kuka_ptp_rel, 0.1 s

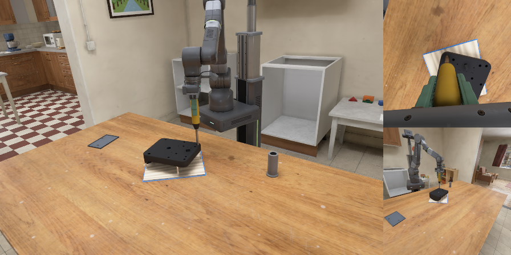R joints -48 28 89 -1 63 -93, 416 293 242, 1 0 -100, 62 78 1, 33. Torso joints 449. Base. Camera 958 1207 630, -45 -80 -40, -85 52 -8

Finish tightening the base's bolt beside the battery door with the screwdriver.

PTP_REL {A1 0.03, A2 0.03, A3 -0.13, A4 0.00, A5 0.10, A6 -0.03}
GRIP(23.5)
